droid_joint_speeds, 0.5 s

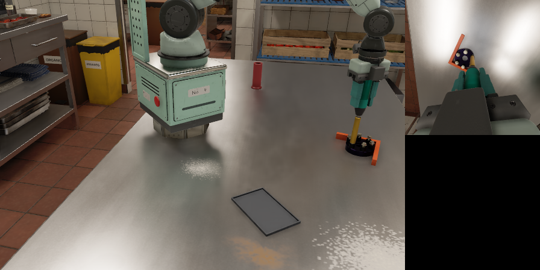R joints 43 47 -8 91 9 43 53, 354 -435 927, 1 0 -100, -95 32 0, 33. Camera -540 -1012 1318, 47 76 -46, 85 -53 0

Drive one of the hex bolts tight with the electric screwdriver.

[0.00, 0.01, 0.00, 0.00, 0.00, -0.01, 0.00, 0.76]
